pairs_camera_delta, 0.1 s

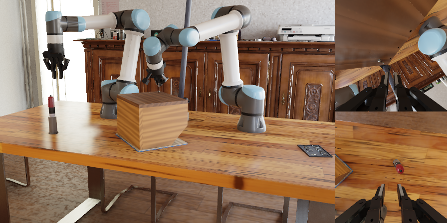R -542 -185 1677, -1 98 22, -97 -6 23, 27. L -46 -152 1738, 9 50 86, -78 -51 38, 10. Camera 491, 0 -98 -22

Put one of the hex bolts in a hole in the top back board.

R: position x=+0 y=+0 z=+0 rotation rx=+0.0 ry=+0.0 rz=-0.2 | L: position x=+0 y=-1 z=-1 rotation rx=+0.5 ry=+5.0 rz=+7.3
